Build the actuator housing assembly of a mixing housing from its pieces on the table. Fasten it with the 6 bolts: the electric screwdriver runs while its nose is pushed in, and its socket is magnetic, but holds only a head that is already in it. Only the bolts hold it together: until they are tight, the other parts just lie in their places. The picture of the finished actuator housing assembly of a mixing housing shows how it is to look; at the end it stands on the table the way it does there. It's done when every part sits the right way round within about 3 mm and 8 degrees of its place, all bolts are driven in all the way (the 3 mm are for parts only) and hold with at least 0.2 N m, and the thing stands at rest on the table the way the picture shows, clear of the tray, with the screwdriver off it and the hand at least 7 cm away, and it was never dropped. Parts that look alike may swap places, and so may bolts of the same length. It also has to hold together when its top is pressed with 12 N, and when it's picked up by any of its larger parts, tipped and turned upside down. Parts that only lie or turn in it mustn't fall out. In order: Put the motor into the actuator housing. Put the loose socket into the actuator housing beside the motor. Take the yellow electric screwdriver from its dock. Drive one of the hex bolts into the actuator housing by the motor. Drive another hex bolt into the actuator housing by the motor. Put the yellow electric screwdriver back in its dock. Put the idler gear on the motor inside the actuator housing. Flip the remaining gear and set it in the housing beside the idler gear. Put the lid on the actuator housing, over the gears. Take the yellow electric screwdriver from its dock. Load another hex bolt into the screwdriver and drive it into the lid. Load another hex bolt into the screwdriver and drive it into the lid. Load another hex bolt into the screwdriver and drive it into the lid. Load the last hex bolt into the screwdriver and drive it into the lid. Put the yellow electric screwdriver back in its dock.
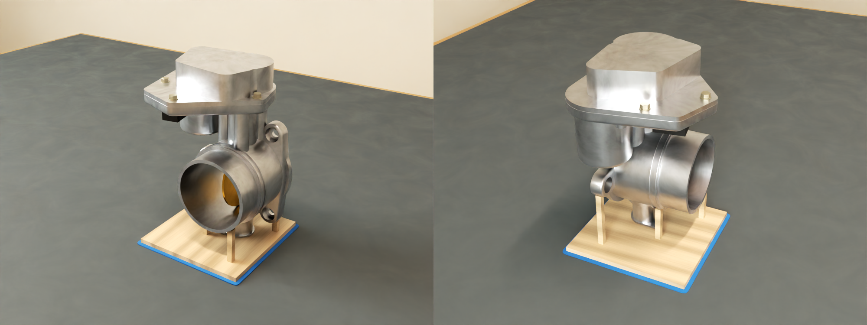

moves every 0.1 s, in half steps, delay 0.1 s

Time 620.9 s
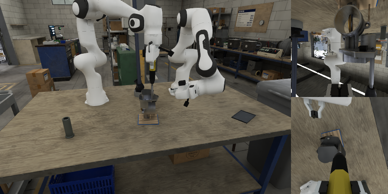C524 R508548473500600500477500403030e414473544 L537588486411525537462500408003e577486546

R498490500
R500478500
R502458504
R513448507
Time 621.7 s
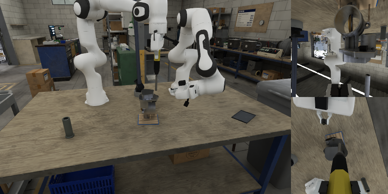C524 R518534477500600500477500403030e418474543 L537588486411525537462500408003e577486546

R590476544
R577484536
R558498526
R537508514
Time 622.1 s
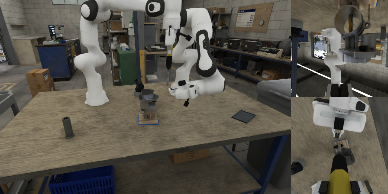C524 R535531485500600500477500403030e427477539 L537588486411525537462500408003e577486546

R517512506
R506508503
R502504502
R500500500
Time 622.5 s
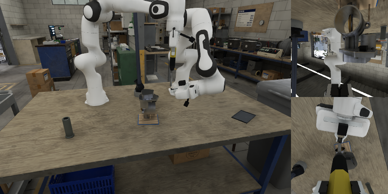C524 R537533486500600500477500403030e429478539 L537588486411525537462500408003e577486546

hold
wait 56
L500500502500502500509
hold
L500500500
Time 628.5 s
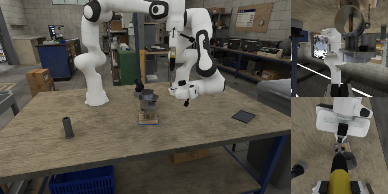C524 R537533486500600500478500403030e429478539 L537588486411525538461500408003e577486546

hold
L500500500500500500509
hold
L500500500500498500509
hold
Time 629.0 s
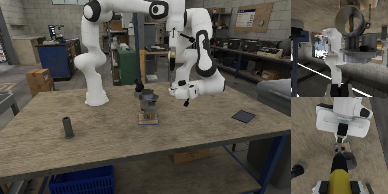C524 R537533486500600500478500403030e429478539 L537588486411525538461500408004e577486546

L500500500500500500500
hold
L500500500
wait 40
R500500500
R502506498
R502512498
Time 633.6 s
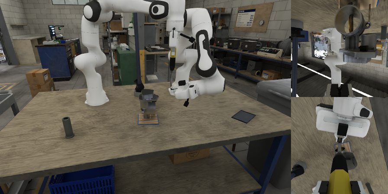C524 R537534486500600500478500403030e429478539 L537588486411525537461500408004e577486546

R502514498 L500498500
R500510500
R500506500
R500506500 L500500500502500504500
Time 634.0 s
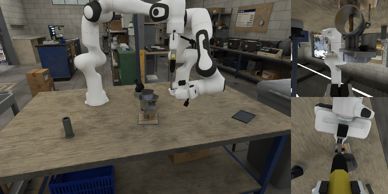C524 R537536485500600500478500403030e429478539 L537587486411525537461500408004e577486546

R500508500 L498500500507500515509
L498498502511500525500
R500504500 L498496502513500531500
R500506500 L498496502511500529500
